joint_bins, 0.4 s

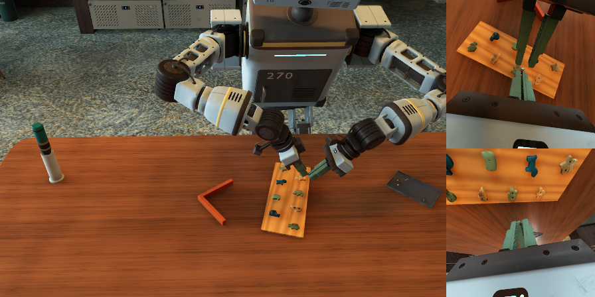R joints 122 33 -106 106 -78 45 -24, 481 -19 102, 0 55 -84, -100 0 0, 12. L joints 109 37 -96 105 -81 43 -30, 482 16 81, 0 -66 -75, -100 0 0, 2. Torso joints 375. Base. Camera 1353 -278 893, -78 1 -63, 2 100 0

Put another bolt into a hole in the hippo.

123 125 127 125 126 124 130 29 128 128 128 128 128 128 128 0 128 128 128 128
